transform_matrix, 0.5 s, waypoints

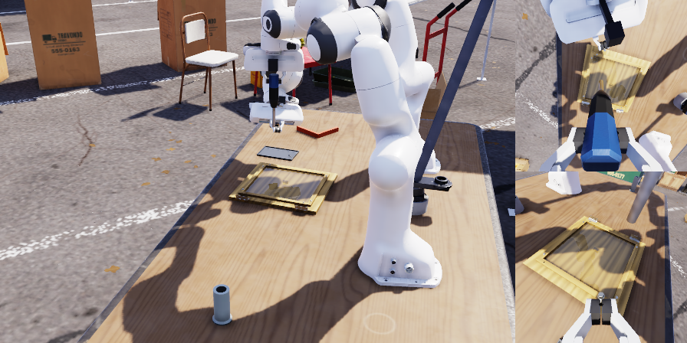R 509 -197 154, -28 80 -54, 90 40 13, 2. L 499 -100 369, 0 -1 -100, -98 -18 0, 32. Camera 34 1705 901, 25 -87 -43, -96 -28 0
right matrix: -0.324 0.905 -0.276 0.509 0.448 0.404 0.798 -0.197 0.833 0.135 -0.536 0.154; gripper: 0.002
left matrix: 0.176 -0.984 -0.002 0.499 -0.984 -0.176 -0.014 -0.100 0.013 0.004 -1.000 0.369; gripper: 0.032

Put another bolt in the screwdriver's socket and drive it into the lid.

right matrix: -0.030 0.985 -0.170 0.503 0.142 0.173 0.975 -0.126 0.989 0.005 -0.145 0.169; gripper: 0.000
left matrix: 0.173 -0.985 -0.006 0.498 -0.985 -0.173 -0.004 -0.101 0.003 0.007 -1.000 0.370; gripper: 0.000
